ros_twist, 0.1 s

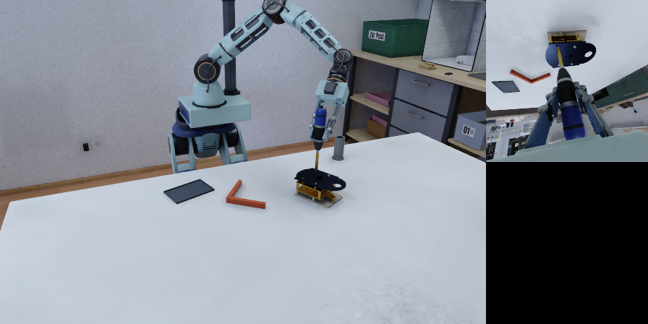R 570 214 206, 46 -55 -70, 76 65 -1, 34. Base. Camera 1581 -430 663, -85 32 -43, 35 93 -1

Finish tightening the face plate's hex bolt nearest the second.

twist: {linear: {x: 0.000, y: 0.000, z: 0.000}, angular: {x: 0.00, y: 0.00, z: 0.00}}
gripper: {position: 0.020}
cmd_vel: {linear: {x: 0.000, y: 0.000}, angular: {z: 0.00}}
